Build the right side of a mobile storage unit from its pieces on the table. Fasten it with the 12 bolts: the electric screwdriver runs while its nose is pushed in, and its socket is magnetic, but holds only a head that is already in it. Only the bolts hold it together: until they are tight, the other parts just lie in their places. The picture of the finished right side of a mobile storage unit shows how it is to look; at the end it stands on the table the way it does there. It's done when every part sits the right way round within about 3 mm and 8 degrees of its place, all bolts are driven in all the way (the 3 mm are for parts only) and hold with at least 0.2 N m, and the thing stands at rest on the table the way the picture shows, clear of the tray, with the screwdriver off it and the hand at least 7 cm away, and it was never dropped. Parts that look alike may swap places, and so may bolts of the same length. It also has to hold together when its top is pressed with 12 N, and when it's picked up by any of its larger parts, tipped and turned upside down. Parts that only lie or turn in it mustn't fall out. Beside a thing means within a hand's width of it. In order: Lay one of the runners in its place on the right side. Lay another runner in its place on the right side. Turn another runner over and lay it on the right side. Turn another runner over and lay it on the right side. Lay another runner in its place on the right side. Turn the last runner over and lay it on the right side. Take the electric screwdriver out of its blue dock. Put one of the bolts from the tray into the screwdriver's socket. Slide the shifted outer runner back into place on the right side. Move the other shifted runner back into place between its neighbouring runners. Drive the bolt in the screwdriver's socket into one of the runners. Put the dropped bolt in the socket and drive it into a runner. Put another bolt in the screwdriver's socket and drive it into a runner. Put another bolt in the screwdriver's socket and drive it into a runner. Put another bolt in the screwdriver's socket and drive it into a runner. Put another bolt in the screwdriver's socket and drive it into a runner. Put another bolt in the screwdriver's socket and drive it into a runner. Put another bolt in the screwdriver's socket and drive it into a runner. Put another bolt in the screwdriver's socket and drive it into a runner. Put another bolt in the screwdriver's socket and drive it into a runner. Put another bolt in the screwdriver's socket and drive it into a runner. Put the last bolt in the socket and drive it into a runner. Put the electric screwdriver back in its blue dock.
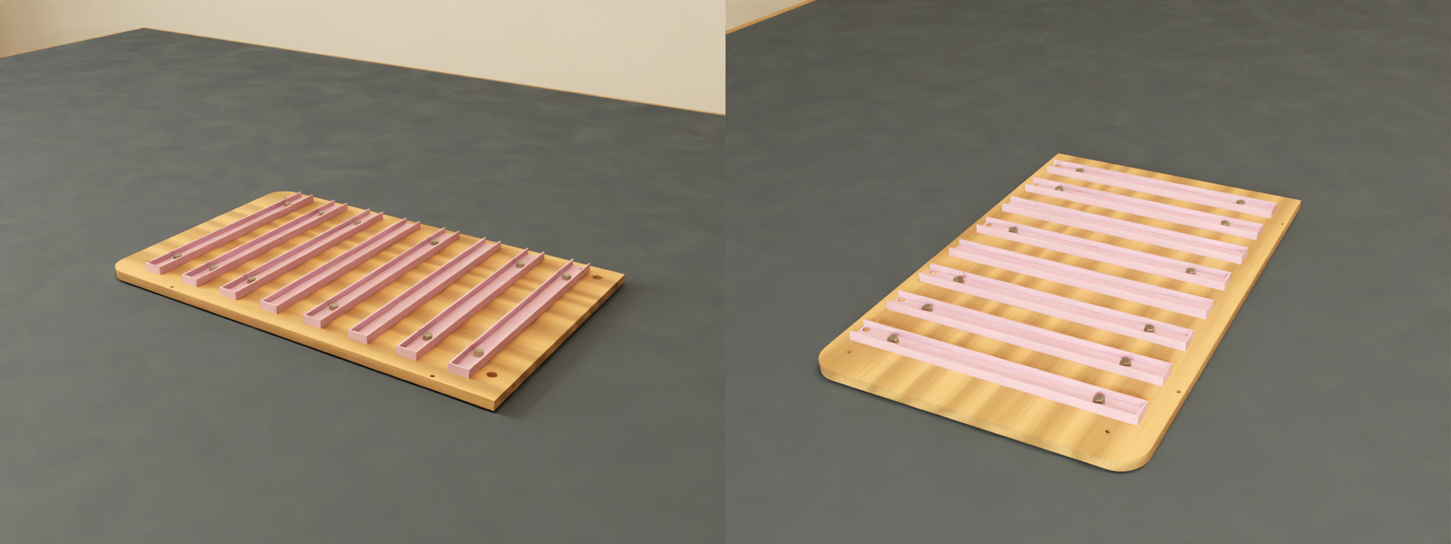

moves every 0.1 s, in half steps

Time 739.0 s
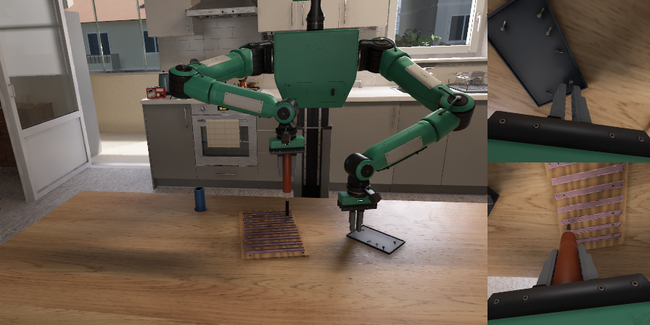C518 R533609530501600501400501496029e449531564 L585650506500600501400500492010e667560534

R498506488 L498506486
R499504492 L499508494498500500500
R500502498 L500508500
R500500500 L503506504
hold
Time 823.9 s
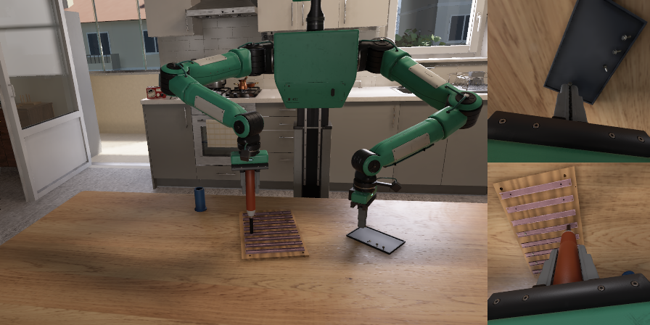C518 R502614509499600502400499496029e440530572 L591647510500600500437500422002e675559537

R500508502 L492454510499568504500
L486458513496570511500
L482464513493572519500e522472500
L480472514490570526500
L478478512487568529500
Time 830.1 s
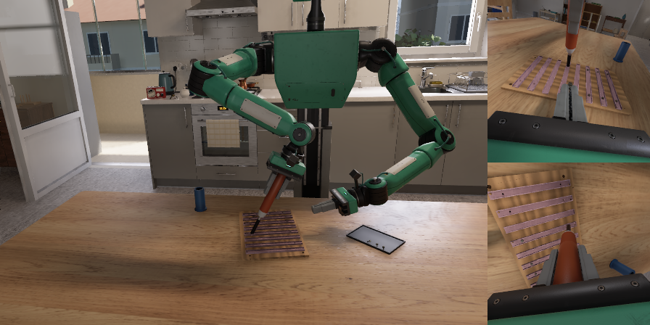C518 R518617510455589500411455497029e468528551 L552634515403521488488500599002e678597574

R511478502
R507454503501500492500
R507432505500500480500
R514420510500500467500
R521416515501500457500
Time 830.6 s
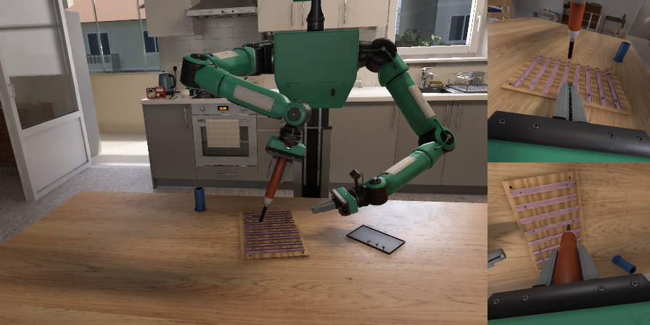C518 R522603511472596500404472496029e462522554 L552634515403521488488500599002e678597574

R531424517502500453500
R541432515500502453500
R564444517500500465500
R589452521501500484500e529488479
R603468521501500496500
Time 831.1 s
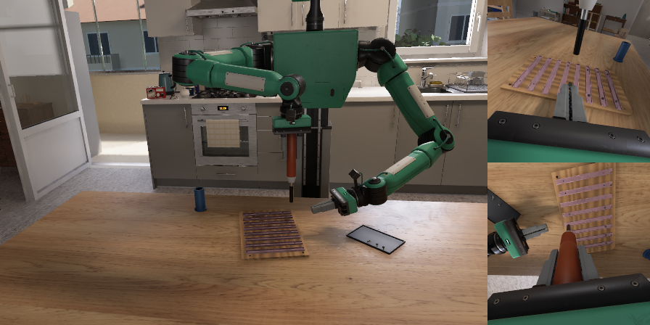C518 R537588515500600501400500497029e455520559 L551634515403521488488500599002e678597574

R600486517
R577504513
R548512510
R523512506
hold
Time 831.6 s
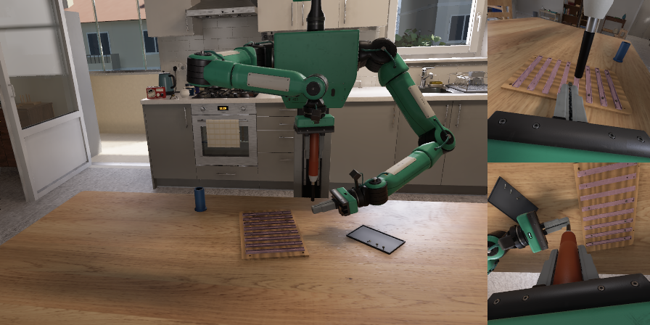C518 R552590517500600501400500497029e467521552 L552634515403521488488500599002e678597574

hold
hold
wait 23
R500500500
R497504496
R497510492
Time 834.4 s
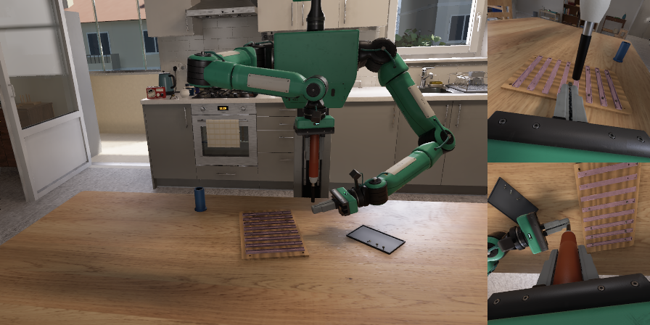C518 R552591516500600501400500497029e467522552 L552634515403521488488500599002e678597574

R497512492
R497510496
hold
hold
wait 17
R500498502
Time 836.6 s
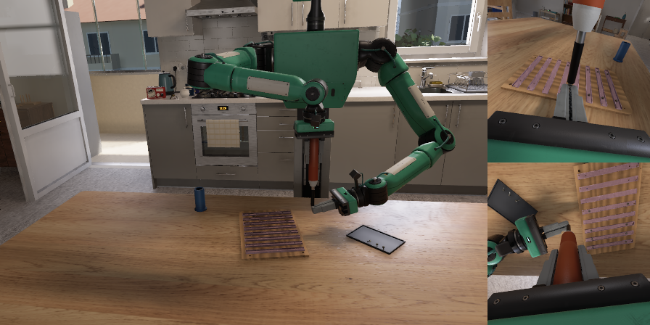C518 R552593515500600501400500497029e467523551 L552634515403521488488500599002e678597574

hold
hold
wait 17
R500500502
R500504502
R498506502
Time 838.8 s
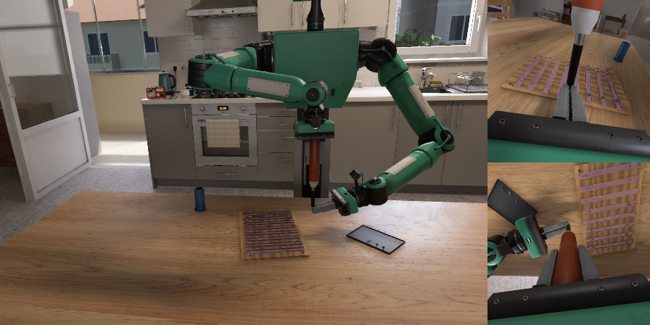C518 R552594515500600501400500497029e468523551 L552634515403521488488500599002e678597574

R498508502
R498510502
R499510504 L498492502499500504500
L496490503498500513500
L496492503498500521500
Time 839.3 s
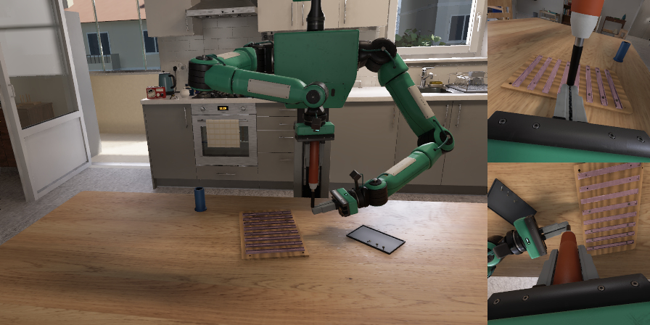C518 R552595515500600501400500497029e468524551 L552635515403519488488500599002e677599576

L496492503497500527500
L496492501496500525500
R498504502 L498494500499498516500
L498494500499498504500
R498498502 L500494502501500492500
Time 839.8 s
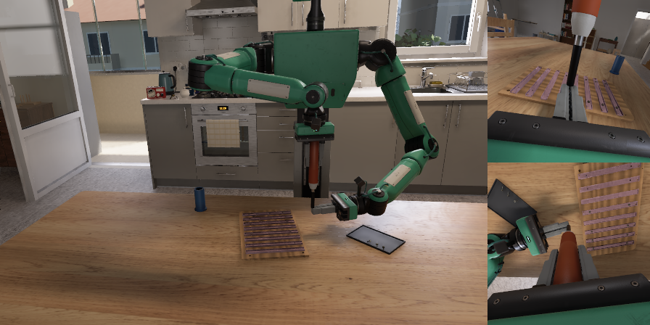C518 R552595515500600501400500497029e468524551 L551634515401505487487500599002e670606584

R499494504 L500494502501500484500
hold
R501500504 L500496502499500496500
hold
L500496502
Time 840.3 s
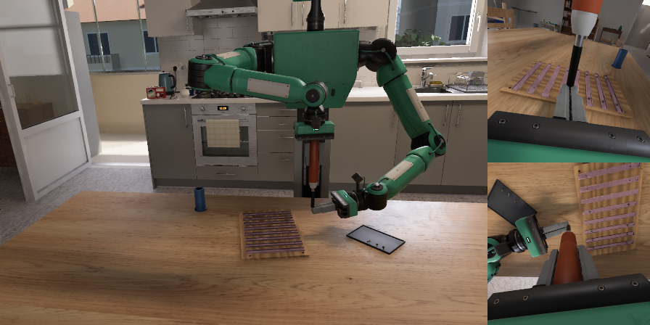C518 R552594515500600501400500497029e468524551 L552634515402513488488500599001e674602580

hold
hold
hold
hold
hold
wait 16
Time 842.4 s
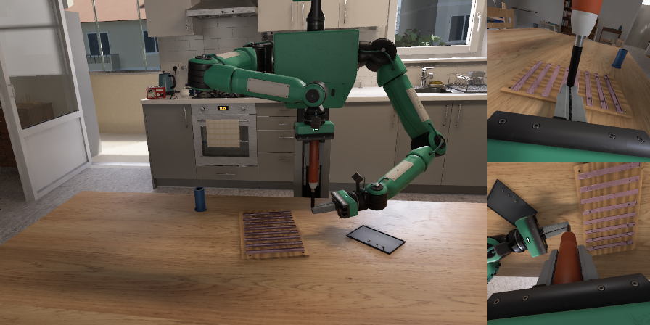C518 R552594515500600501400500497029e468524551 L552634515402513488488500599001e674602580

hold
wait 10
L498496502500500500514
L498496502500500500513
L500496502
hold
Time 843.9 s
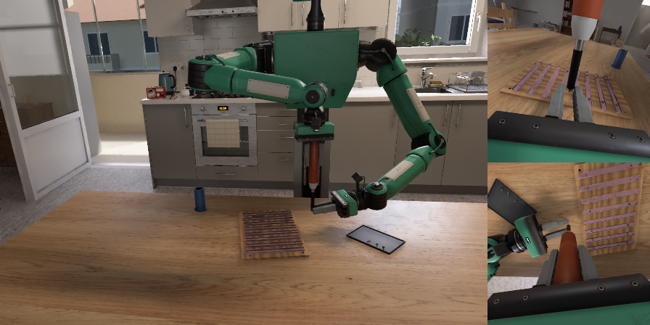C518 R552595515500600501400500497029e468524551 L552634515402513488488500599014e674602580

hold
hold
R494490499 L507498503
R485482495 L521496502500500498500
R467482487 L538496497491502485496
R445494477 L551498489474508466500
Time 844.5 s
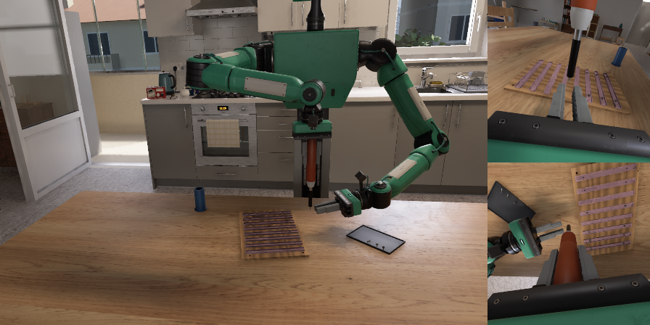C518 R549593514500600501400500497029e465523552 L556634515402516488488503599010e679600579

R423504469 L553502478461514452500
R409510465 L550504471455518443500
R403514466e453500531 L545504468455524439500
R403516466 L543502466457530439500
R405518466 L539504469459536440500
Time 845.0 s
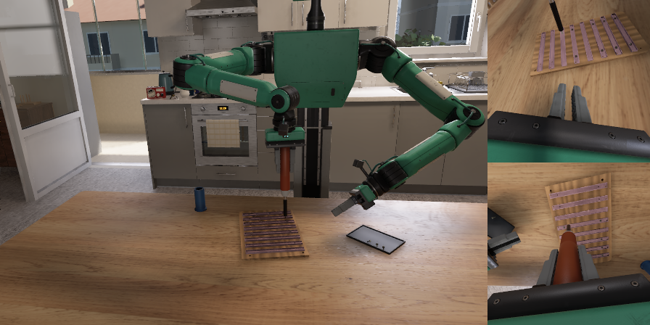C518 R526596504500600501400501497029e453523560 L568635507419557490517540590010e690572555

R405522466 L537506469463540439500e478430431
R411528469 L537506469467544441500
R420538473 L535504469470548442500
R440538480 L535504469476552443500
R461530487 L535504467480556445500
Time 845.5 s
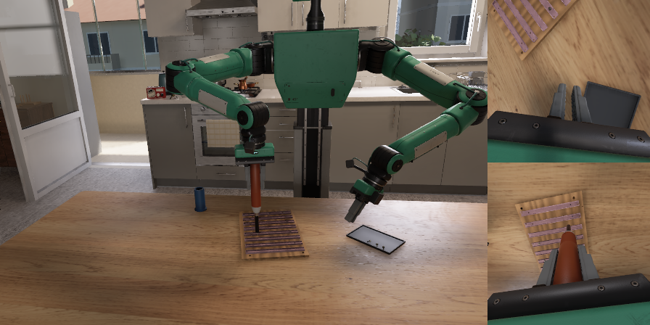C518 R504606496500600501400501497029e447528566 L578637498455589494571539558010e682557540

R481518495 L537504467485560448500
R494506499 L539508467489562449500
L542510464494566454500
L544512462497570462500
L550520461500570476500
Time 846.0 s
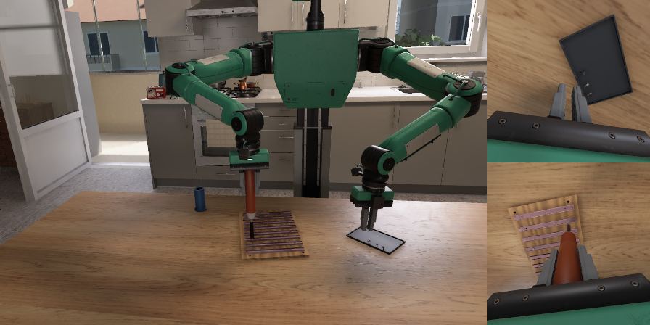C518 R502609495500600501400500497029e446529566 L589639488494600499600506504010e668548530

L555534464500564488500
L550542471499550496500
L532540484498526500500
L515530495
L504514501
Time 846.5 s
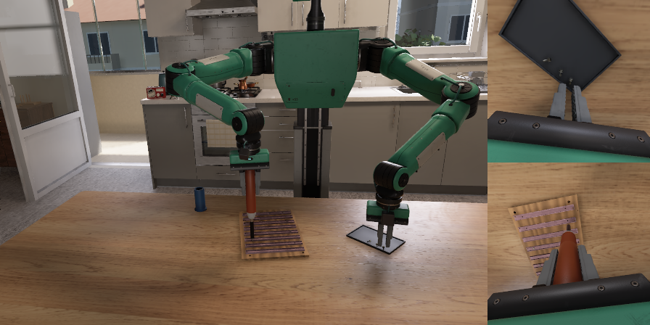C518 R502609495500600501400500497029e446529566 L599649481499600500595501469010e667551530

L500502502
hold
hold
hold
hold
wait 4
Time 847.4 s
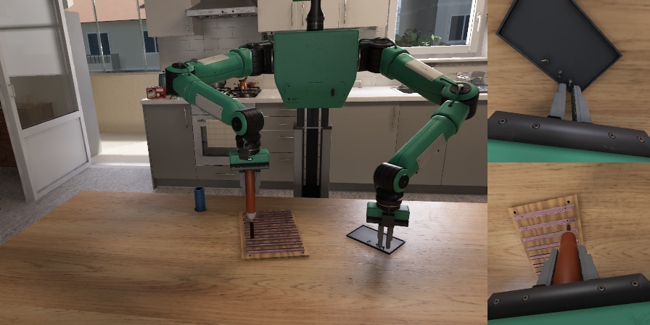C518 R502609495500600501400500497029e446529566 L599649481499600500595501469010e667551530

hold
hold
hold
hold
hold
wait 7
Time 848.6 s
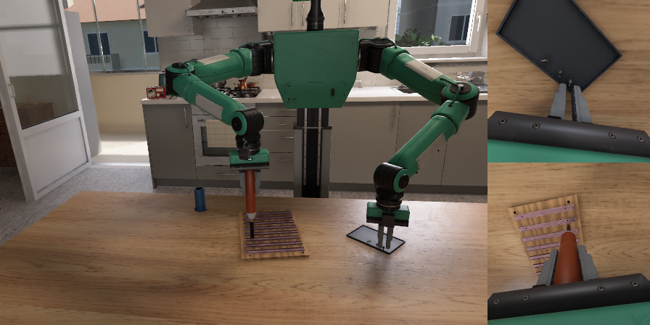C518 R502609495500600501400500497029e446529566 L599649481499600500595501469010e667551530

hold
hold
hold
hold
hold
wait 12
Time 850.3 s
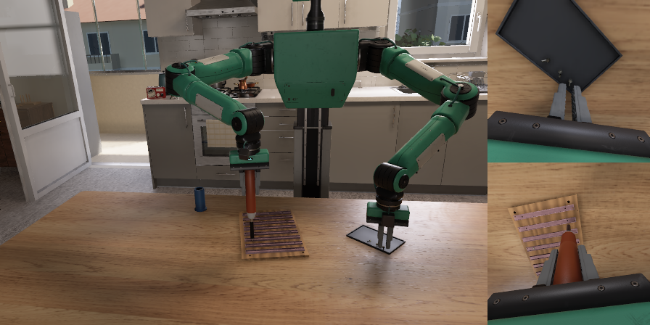C518 R502609495500600501400500497029e446529566 L599649481499600500595501469010e667551530

R500498498
R501502492 L501498504497500505500
R502506487 L501498506495500509500
R504504489 L503498506494500511500
R503502493 L503498506492500512500
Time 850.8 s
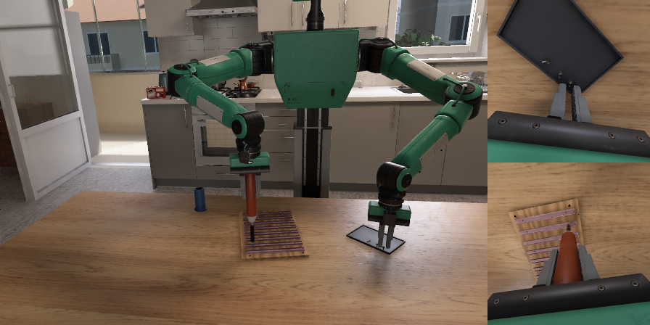C518 R502610492500600501400500497029e448530565 L599649482493600496595505469010e670552532

R502500498 L501500506494500509500
R500500502 L501502504497500507500
L500504502
L500506502498500500500
L501508504
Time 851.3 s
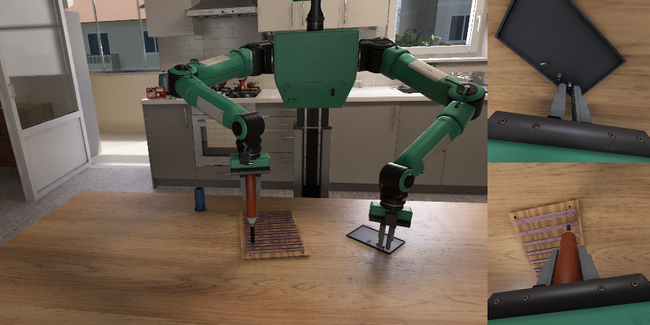C518 R502611492500600501400500497029e449531564 L599651482490599494595508469010e673552533

hold
hold
L500498502500500500497
hold
hold
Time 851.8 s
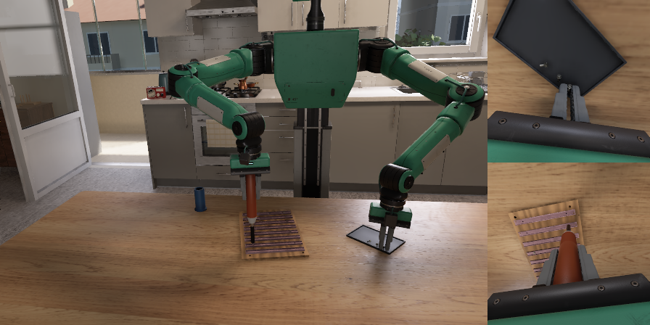C518 R502611492500600501400500497029e449531564 L599652482490599494595508469007e673553533

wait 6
L503496508501500496500
L508490513506500491500
L509492517508500488500
L511500516508500486500
L508504513506500489500
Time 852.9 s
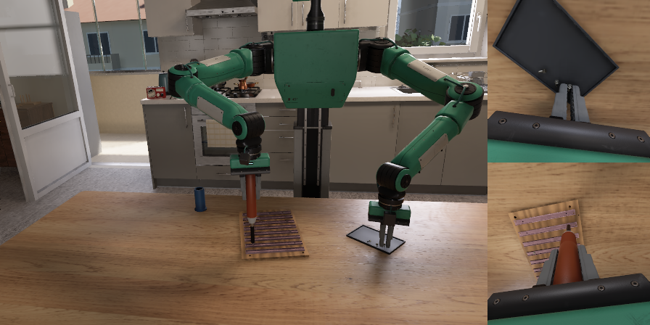C518 R502611492500600501400500497029e449531564 L601651485497600498595502469007e671552532

L505500505503500495504
hold
L500498502500500500500
hold
hold
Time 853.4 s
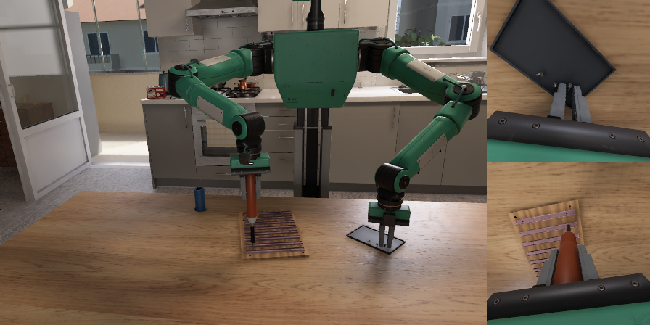C518 R502611492500600501400500497029e449531564 L601651486500600500595500469011e670552532

hold
hold
L500494498
L497486494
L497486494
hold
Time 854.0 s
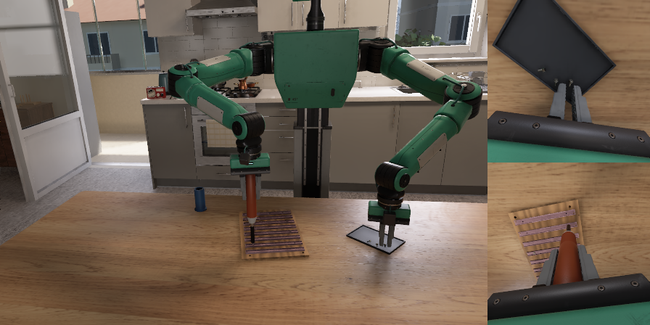C518 R502611492500600501400500497029e449531564 L601650484499600500595500469011e670551531

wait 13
L500496502
hold
hold
hold
hold
hold
hold
hold
hold
L500500502500500500503
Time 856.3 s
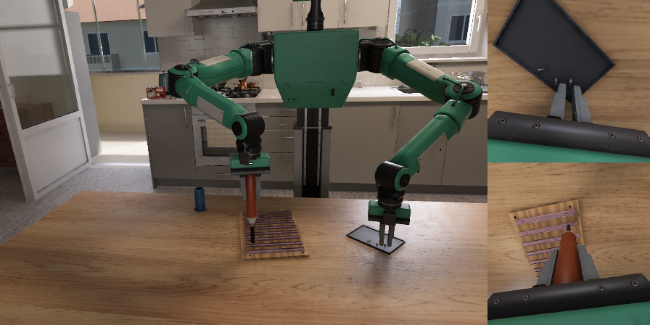C518 R502611492500600501400500497029e449531564 L601650484500600500595500469011e670551531

L500504502
L501510504500500500495
L501512504
L500510502
hold
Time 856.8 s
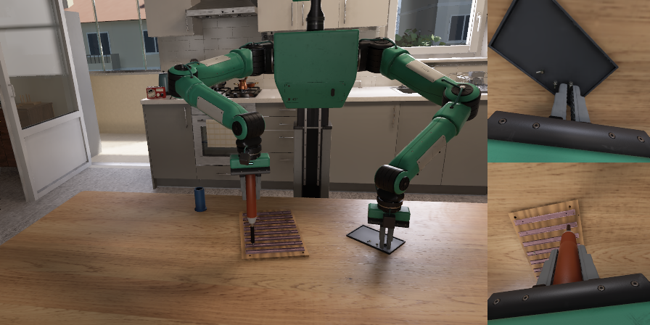C518 R502611492500600501400500497029e449531564 L601652484500600500595500469007e669553531

hold
R502496502 L500498502500500500493
hold
hold
hold
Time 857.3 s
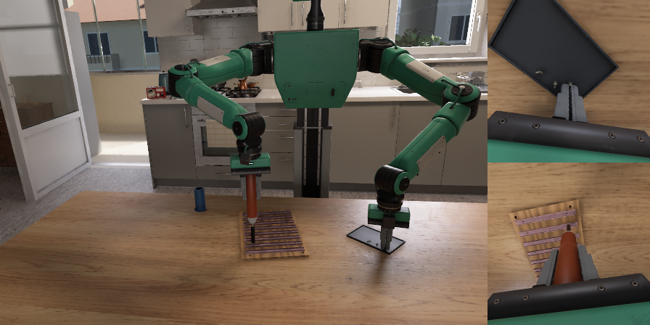C518 R502611492500600501400500497029e449531564 L601652484500600500595500469002e669553531

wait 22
R501496504
hold
hold
hold
hold
hold
hold
hold
hold
hold
hold
hold
hold
hold
hold
hold
hold
hold
hold
R500498502
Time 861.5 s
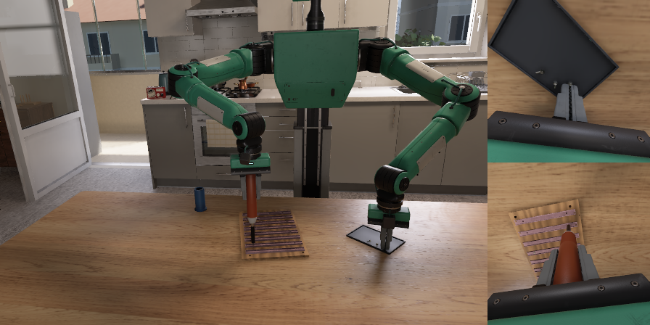C518 R502611492500600501400500497029e449531564 L601652484500600500595500469002e669553531

R500502502
R501504504
R501504504
R500506502
R500506502
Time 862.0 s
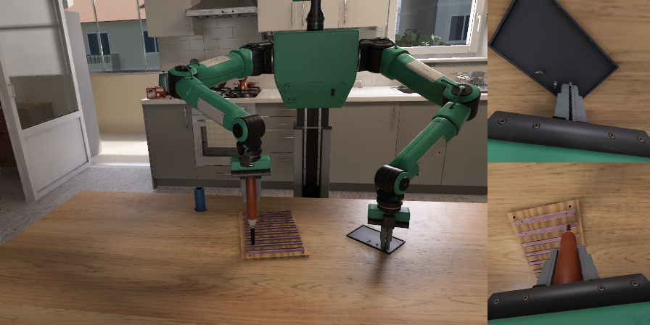C518 R502613492500600501400500497029e449532564 L601652484500600500595500469002e669553531

hold
hold
hold
hold
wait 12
R500504502 L502492502
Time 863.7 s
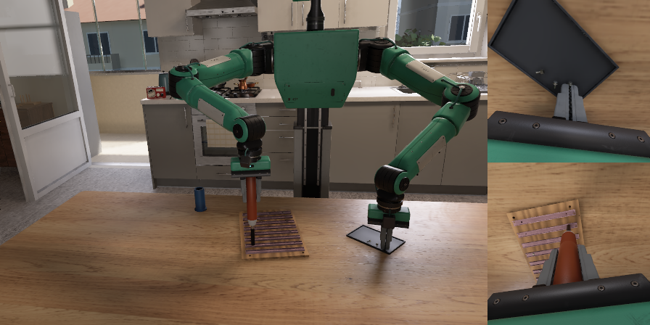C518 R502613492500600501400500497029e449532564 L601652485500600500595500469002e669553531

R500508502 L502478500500498500500
R500510502 L498460502500484500500
L492442512500460500500e511470494
L483436521501440504500
R499508504 L471442530502430512500
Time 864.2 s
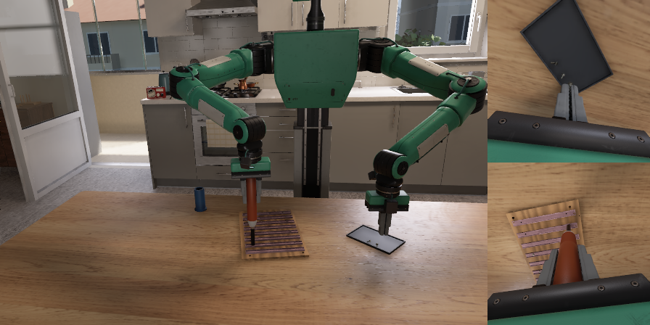C518 R502614492500600501400500497029e450532564 L599640487498600500600502500002e672547531

L464458539504428522500
L460472539504428532500
R500506502 L462482539507430539500
L461488541512432545500
L461492541516436546500
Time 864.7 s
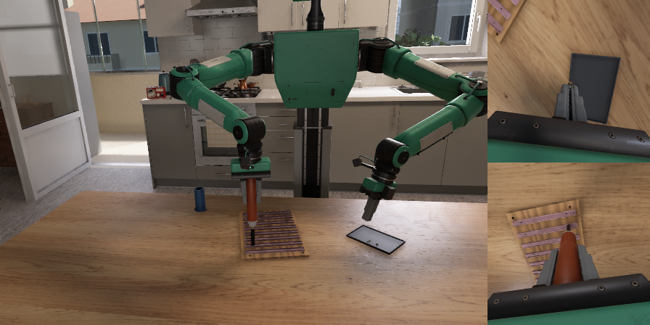C518 R502614492500600501400500497029e450532564 L589634497467594496575528560002e684550538

R500508502 L461496541521438549500
L459496542525442550500
L457498542528446554500
L452498541532450555500
L448498538536454557500e512552543
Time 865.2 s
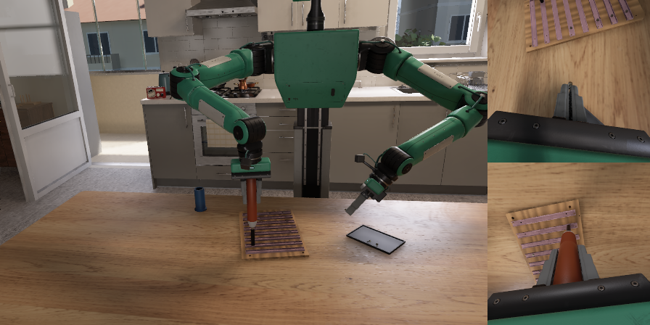C518 R502614492500600501400500497029e450533564 L577634508430571492520530593002e694562550

L439496537539460558500
L434496538541466560500
L427496535537474559500
L417496525524484557500
L419498514511492549500
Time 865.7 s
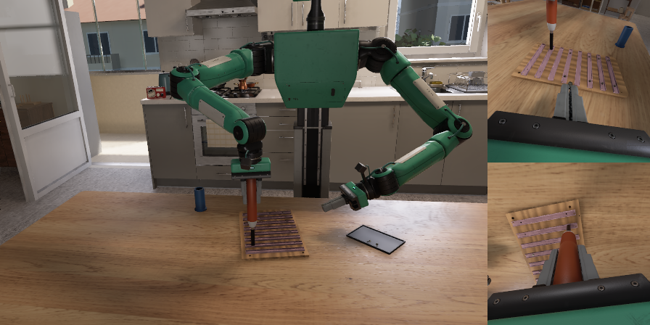C518 R502614492500600501400500497029e450533564 L558633515405530489489501599002e687586567

R499508504 L440502504501496530500
L464502500498498514500
L484500499
hold
L500498502
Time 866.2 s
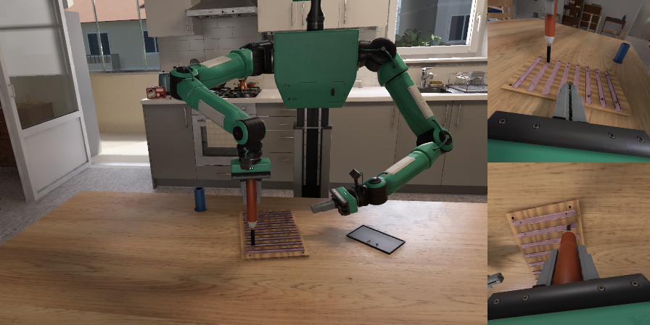C518 R502614492500600501400500497029e450533564 L552634515403520488488500599002e677598575

hold
hold
R501508504
hold
hold
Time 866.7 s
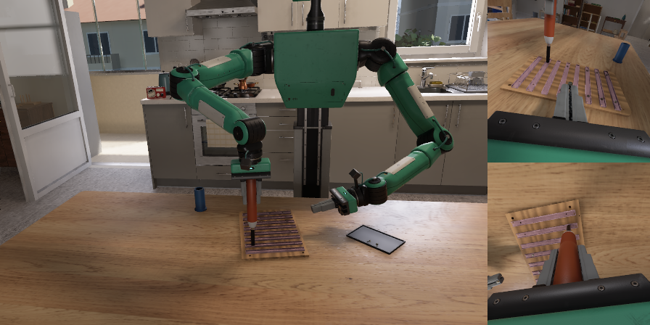C518 R502615492500600501400500497029e450533564 L552633515403521488488500599002e678598575

hold
hold
hold
hold
hold
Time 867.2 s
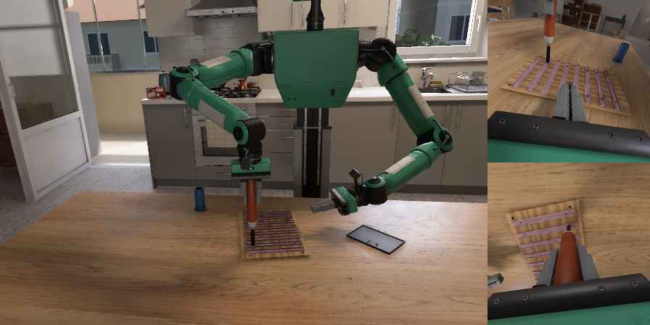C518 R502615492500600501400500497029e450533564 L552633515403521488488500599002e678598575

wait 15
R503504504500500500500
R509498503499500506500
R519496503498500514500
R531498503498500525500
R541502503499500531500e563486454
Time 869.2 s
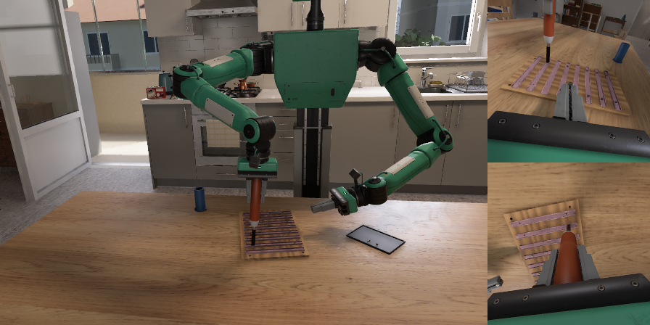C518 R506614492489599501401489496029e454531560 L552634515403521488488500599002e678598575

R545506504498500535500
R543510505498500535500
R539510503499500531500
R533508502498500525500
R525506504499498518500
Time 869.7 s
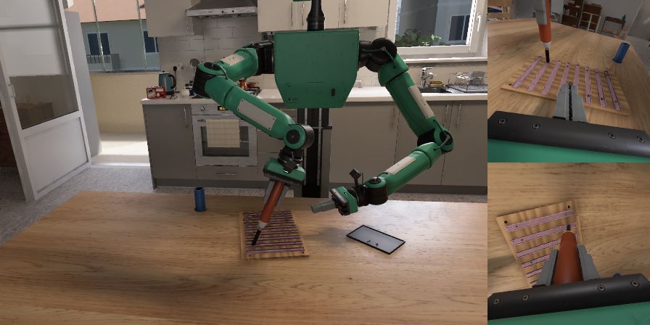C518 R517617492460592500408460497029e474530549 L552634515403521488488500599002e678598575

R517498505498498513500 L498498502
R511484504499500504500
R509466505499500496500
R509444506500500488500
R511428514500500478500
